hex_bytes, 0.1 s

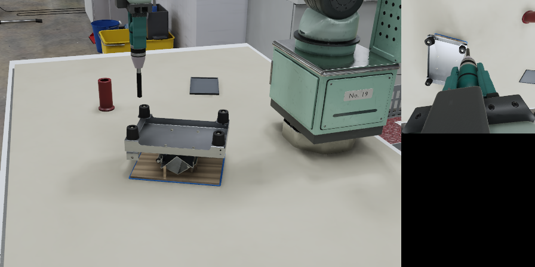R -139 312 1093, -1 100 0, -32 0 95, 35. Camera 591, 1 45 89, 100 -2 0

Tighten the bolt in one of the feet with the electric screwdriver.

7EA7C782E800800800FEC
